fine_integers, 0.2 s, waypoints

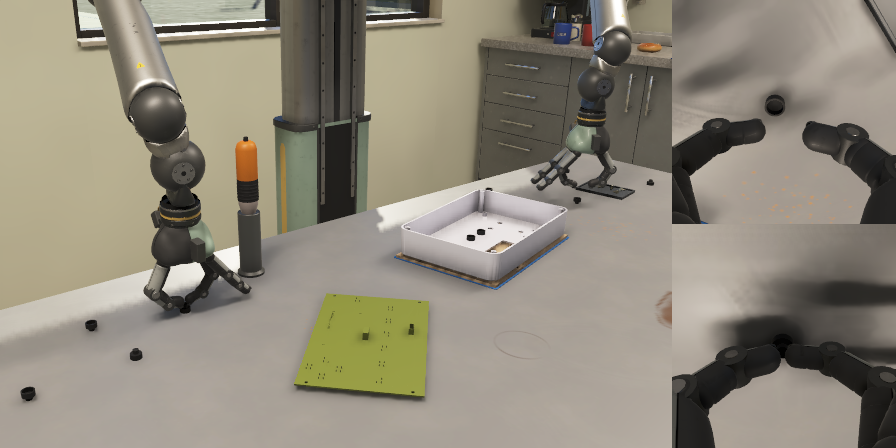R 267 -566 11, -9 1 -100, -4 100 2, 2, tips 0 -12 129, 23 100 131, 0 9 131, -23 98 133. L 346 389 38, 0 0 -100, 63 78 0, 24, tips 0 22 129, 23 -102 129, 0 -20 131, -23 -101 131. Base. Camera 1172 -986 514, -73 58 -35, 62 78 1
26679,-56559,1095,628,-30532,-255,245,0,-1164,12897,2303,10035,13129,0,851,13053,-2303,9784,13335,34606,38860,3837,10463,29606,55,2395,0,2162,12860,2303,-10250,12933,0,-2003,13052,-2303,-10114,13056,0,0,0

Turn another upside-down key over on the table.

26657,-56609,1111,638,-30766,-298,9,0,-924,12727,2303,9531,13531,0,362,12877,-2303,9544,13529,34610,38832,3850,10464,29609,56,2392,0,2213,12866,2303,-10239,12953,0,-2013,13044,-2303,-10298,12880,7,-5,-2
